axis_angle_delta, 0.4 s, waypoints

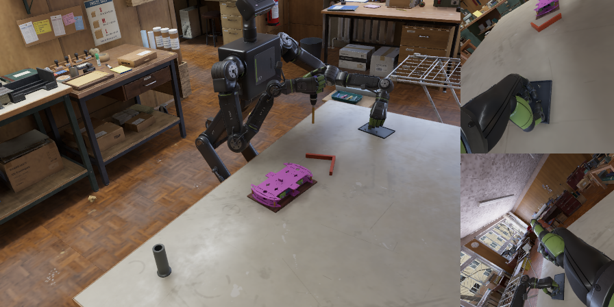R 403 14 1118, 26 97 4, 96 -26 7, 0, tips 67 95 80, 21 43 75, 5 41 74, -11 39 73, -28 41 73. L 513 300 758, -19 -7 -98, -33 94 0, 3, tips 18 -34 106, 18 -60 108, 6 -43 74, -10 -40 66, -21 -39 59. Base. Camera 1198 -1470 1759, -59 62 -52, 76 64 -9

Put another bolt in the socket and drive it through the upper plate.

right position: 0.1 0.0 0.0; rotation: -0.97 0.26 -0.01 0.3; thumb: -0.2 0.1 0.0; index: 0.0 0.0 -0.5; middle: 0.0 0.1 -0.4; ring: 0.0 0.1 -0.4; little: 0.0 0.0 -0.2
left position: -0.1 -0.1 -0.5; rotation: 0.34 0.61 -0.72 0.4; gripper: 0.0; thumb: 0.0 -0.6 -0.2; index: 0.1 0.6 -0.2; middle: 0.0 0.0 -0.5; ring: 0.0 0.0 -0.5; little: 0.1 -0.1 -0.4
